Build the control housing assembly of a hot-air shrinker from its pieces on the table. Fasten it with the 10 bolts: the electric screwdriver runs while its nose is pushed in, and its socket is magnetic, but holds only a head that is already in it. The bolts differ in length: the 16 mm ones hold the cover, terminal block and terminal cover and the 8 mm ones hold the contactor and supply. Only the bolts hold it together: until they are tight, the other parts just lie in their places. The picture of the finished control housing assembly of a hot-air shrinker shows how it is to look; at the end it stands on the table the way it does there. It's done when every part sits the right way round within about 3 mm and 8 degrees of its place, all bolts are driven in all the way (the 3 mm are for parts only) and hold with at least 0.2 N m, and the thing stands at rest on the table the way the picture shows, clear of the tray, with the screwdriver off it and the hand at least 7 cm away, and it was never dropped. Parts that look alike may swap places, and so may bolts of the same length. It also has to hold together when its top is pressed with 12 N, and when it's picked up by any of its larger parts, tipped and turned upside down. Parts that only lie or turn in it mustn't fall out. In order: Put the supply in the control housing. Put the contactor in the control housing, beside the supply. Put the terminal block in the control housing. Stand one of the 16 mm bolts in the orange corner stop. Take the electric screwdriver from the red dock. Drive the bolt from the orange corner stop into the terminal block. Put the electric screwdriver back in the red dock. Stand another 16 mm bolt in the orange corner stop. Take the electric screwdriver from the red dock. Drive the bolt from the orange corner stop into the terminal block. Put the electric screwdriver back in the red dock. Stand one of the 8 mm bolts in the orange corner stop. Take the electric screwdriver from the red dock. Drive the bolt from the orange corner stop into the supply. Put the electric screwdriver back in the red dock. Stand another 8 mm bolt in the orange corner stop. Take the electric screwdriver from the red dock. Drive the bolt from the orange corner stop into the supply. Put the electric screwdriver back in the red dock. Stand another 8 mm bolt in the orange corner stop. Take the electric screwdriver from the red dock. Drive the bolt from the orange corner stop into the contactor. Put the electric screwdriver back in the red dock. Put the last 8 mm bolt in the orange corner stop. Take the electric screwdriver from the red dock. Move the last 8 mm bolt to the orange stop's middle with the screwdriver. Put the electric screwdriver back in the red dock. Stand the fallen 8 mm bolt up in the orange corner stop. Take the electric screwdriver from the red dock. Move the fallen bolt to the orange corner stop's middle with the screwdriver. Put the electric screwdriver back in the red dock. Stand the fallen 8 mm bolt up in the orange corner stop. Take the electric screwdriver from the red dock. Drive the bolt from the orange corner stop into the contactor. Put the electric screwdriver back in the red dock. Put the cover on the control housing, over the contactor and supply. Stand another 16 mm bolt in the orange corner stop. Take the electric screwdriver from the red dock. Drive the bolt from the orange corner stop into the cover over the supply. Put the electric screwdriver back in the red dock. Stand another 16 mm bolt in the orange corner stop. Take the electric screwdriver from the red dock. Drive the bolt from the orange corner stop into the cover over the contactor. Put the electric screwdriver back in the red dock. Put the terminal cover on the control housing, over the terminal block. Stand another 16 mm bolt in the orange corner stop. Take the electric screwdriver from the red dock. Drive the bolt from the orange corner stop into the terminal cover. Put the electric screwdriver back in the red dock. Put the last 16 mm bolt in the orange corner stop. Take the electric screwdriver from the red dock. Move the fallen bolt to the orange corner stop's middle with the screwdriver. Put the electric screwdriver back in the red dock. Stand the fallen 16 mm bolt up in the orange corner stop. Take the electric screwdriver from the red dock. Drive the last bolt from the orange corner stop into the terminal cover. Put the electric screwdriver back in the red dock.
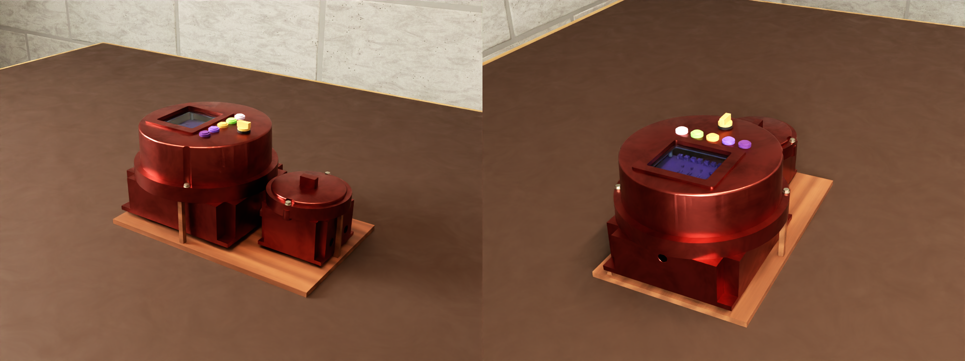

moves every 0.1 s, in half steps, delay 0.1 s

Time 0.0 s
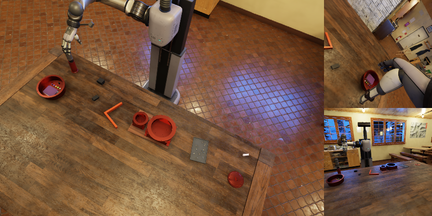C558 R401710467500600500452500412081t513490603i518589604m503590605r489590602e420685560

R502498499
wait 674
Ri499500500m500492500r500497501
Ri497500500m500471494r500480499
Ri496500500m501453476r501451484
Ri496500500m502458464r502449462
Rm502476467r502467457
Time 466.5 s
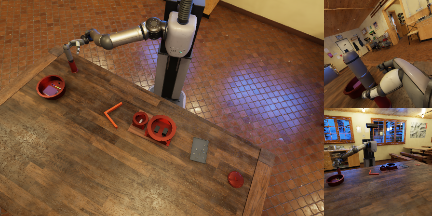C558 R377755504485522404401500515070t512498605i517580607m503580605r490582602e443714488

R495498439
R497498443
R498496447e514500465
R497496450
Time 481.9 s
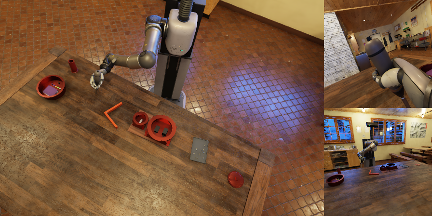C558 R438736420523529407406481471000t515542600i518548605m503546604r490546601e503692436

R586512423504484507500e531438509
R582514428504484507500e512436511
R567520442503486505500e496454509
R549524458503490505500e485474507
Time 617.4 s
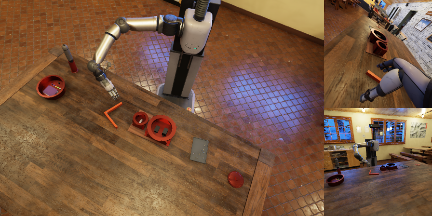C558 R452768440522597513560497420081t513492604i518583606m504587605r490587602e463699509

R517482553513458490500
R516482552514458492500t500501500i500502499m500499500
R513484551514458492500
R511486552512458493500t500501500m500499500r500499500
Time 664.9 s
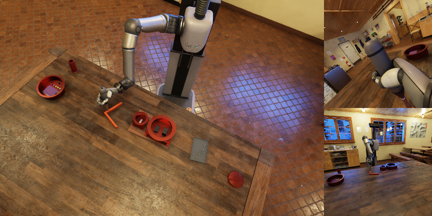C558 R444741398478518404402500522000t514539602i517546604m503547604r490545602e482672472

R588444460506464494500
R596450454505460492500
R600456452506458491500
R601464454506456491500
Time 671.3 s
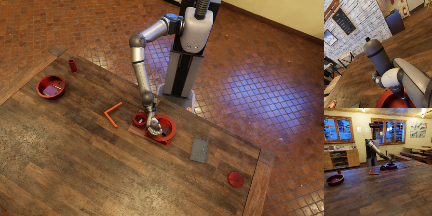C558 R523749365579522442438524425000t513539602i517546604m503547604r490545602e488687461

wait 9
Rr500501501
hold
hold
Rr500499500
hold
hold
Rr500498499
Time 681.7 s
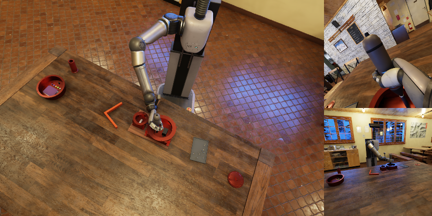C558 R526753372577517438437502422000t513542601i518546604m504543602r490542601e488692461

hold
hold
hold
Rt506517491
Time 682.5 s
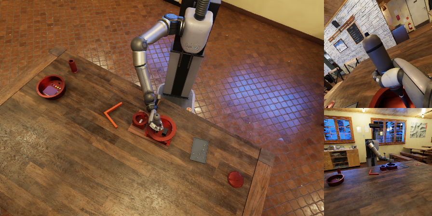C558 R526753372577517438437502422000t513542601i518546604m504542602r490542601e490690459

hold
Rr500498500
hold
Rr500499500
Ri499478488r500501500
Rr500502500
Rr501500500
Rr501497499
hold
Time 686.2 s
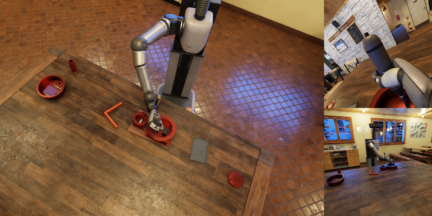C558 R526753372577517438437502422000t513541601i517545603m504542602r490541601e490690459

R503484501
R500472500
R501454497
R501440502t507517492
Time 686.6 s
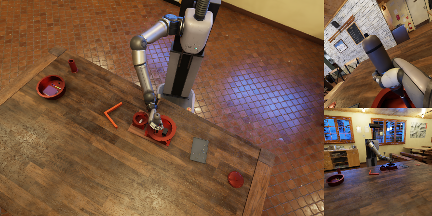C558 R526750372577516438437503422000t513541601i517545603m504542602r490541601e489688460

R504430502
R504434502
R504448502
R502468503t508518491i499479488
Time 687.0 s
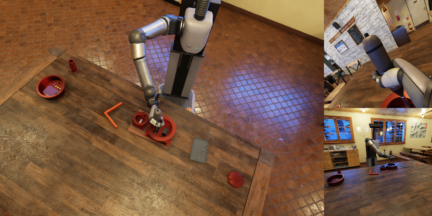C558 R526739372577516438437503422000t513541601i517545603m504542602r490541601e488681463

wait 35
Rr499500500
Rr500500501
hold
Rr501500500
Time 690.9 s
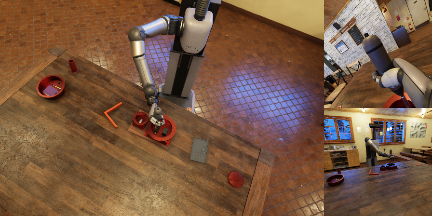C558 R526737372577516438437503422000t513541601i517545603m504542602r490543602e487678464

Rr500501500
Rr500500499
Rr500498499
Rr501496498
hold
Rr500498499
hold
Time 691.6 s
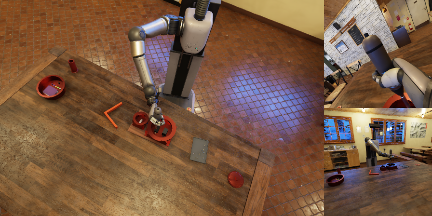C558 R526737372577516438437503422000t513541601i517545603m504542602r490541601e487678464

hold
hold
Rr500500501
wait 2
Rr500501500
hold
Rt508518491
Rr501497499
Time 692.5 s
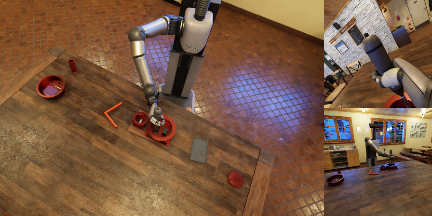C558 R526737372577516438437503422000t513541601i517545603m504542602r490543602e487678464

Rr501496498
hold
Rr500499499
hold
hold
hold
hold
hold
hold
hold
hold
hold
Rt509518490
Rr500500501
hold
Rt508517491
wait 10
R496496505501502502500t507512494i499482490m500500501
R484492512501506502500t506510496i499485492m500501501
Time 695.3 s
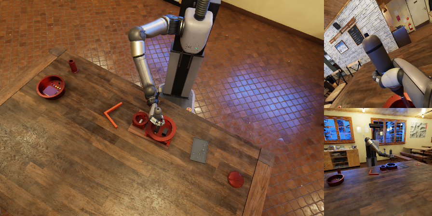C558 R526737372577516438437503422000t513541601i517545604m504542602r490542602e487678464

R466488521501512502500t506508497i499487494m500502501r500500499
R446480534500518500500t505507498i499488495r500501500
R425478546500524500500i499489496m500502501
R410476556498528501500t504507498i500490496
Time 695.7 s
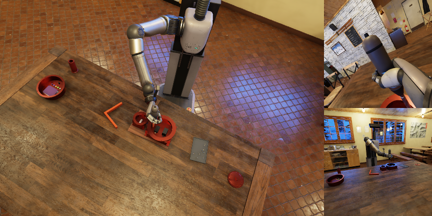C558 R520735375573516434432503426000t514539602i517546604m504543603r490542601e484676468

R400478562499530503500
R395478565499532503500i500491496m500501500
R395482565501534502500
R395484565501534502500t504507497m500501500
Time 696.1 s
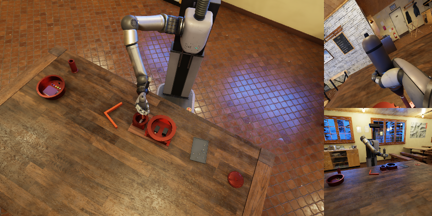C558 R502732385560516421420502440000t514538603i517545604m504545603r490543602e476673480

R396488567501532502500
R396492567499532503500e471498575
R398494568498534501500
R401496568500534500500t503506498
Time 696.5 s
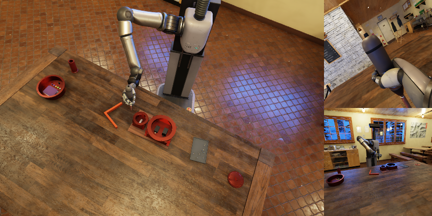C558 R483730397542516411409502457000t514538602i518545604m504545603r490543602e470672495

R402496570501532502500i499492497e493486554
R403498572501532502500e510462527
R401496576501534502500e527444498
R400494574501534502500e538434474
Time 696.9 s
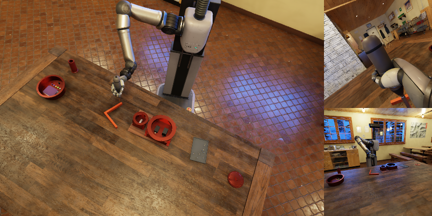C558 R464730409524516404403502476000t514538602i518545604m504546603r490543602e468669504

R400490574499534503500e542440462
R403490575499532503500e538452462
R404490576501532502500e530466472
R403492579501532502500r500499500e521478477
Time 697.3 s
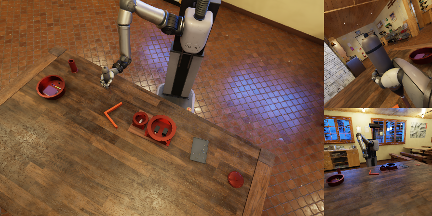C558 R446730423504516401400501496000t514538602i518545604m504546603r490543602e475659499

R403492579501534502500e517486478
R406492580502534503500
R406492580501534502500
R405492582501532502500e500504500
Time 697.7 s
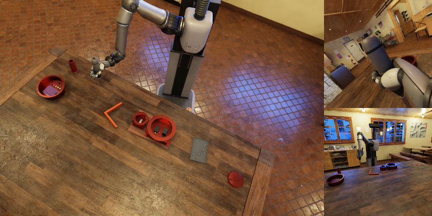C558 R428729437484516403401501516000t514538602i518545604m504546603r490543602e478656496

R406492587501532502500e502506487
R408492587501532502500
R412490585501534502500
R411492584501534502500
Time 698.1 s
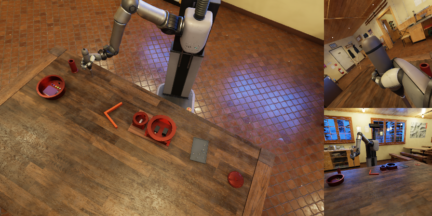C558 R411729453466516407406500535000t514538602i518545604m504546603r490543602e477657496

R411490584501534502500
R411490584501534502500
R412490583503532501500
R412492585503532501500
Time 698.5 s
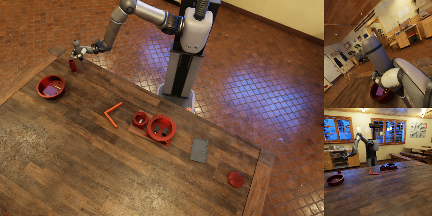C558 R394728469447515416415500553000t514538602i518545604m504546603r490543602e474660499

R416492585503532501500
R424494582503530501500
R440492570500526500500
R457492552500520500500
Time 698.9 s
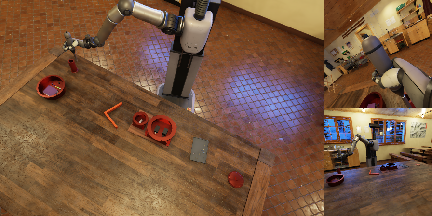C558 R378728484433516428427499568000t514538602i518545604m504546603r490543602e471665501

R473494533500514500500
R489496516
hold
hold
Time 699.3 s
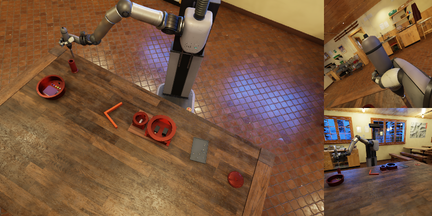C558 R372727492426516435434499575000t514538602i518545604m504546603r490543602e470668503

R503494501502500499500
hold
hold
hold
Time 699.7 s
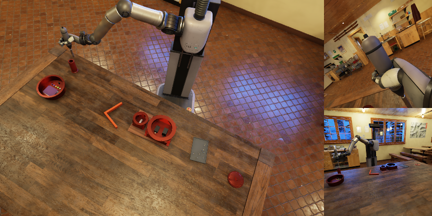C558 R372727492426516435434499575000t514538602i518545604m504546603r490543602e470668503

hold
hold
R503496498502500499500
hold
hold
R503496501
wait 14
Ri498493497
R502496499
R497502492500500500500
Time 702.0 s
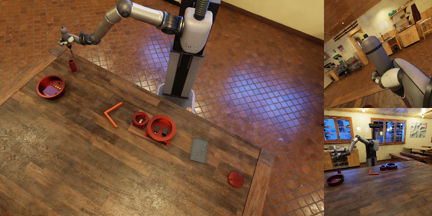C558 R372727492426516435434499575000t514538602i517546604m504546603r490543602e470668503

R491508485
R485516479498500501500
R481520477
R486526485
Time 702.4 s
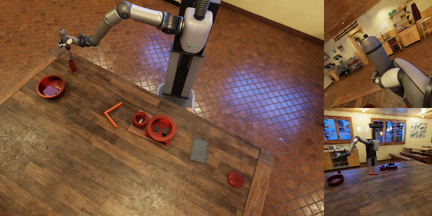C558 R369730489426515435434499575000t513538602i516546604m504546603r490543602e468670503

R493528493
R501534497
R502540499500500500500
R502546499t503506498
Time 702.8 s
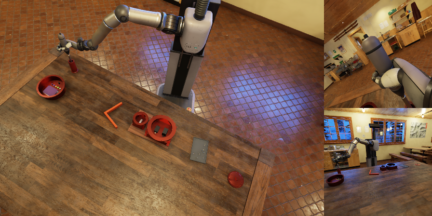C558 R367736488426515435434499575000t513538602i516546604m504546603r490543602e466677504

R502548499
R503548501
R504548502
R504542502
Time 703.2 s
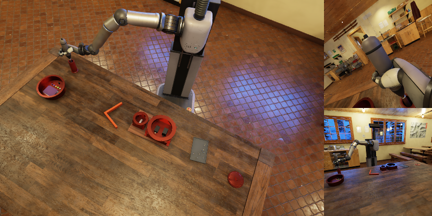C558 R367745488426515435434500575000t513538602i516546604m504546603r490543602e464685508

R504532502
R504518502
Rt502506498
hold
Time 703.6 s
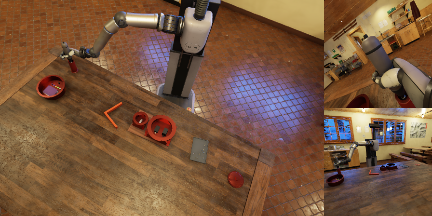C558 R367751488426515435434500575000t513538602i516546604m504546603r490543602e463692512

hold
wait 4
R503496501
R504500502
R504506502
